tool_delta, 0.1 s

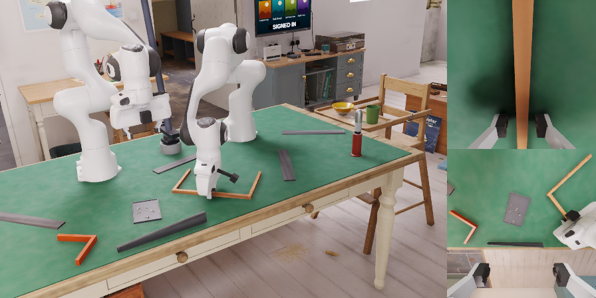R -293 496 1388, 0 100 0, 86 0 51, 80. L -88 784 1482, 0 100 -1, -26 -1 -97, 34. Camera 797, -2 38 92, 100 5 0

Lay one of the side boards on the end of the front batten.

R500500500 L500500496
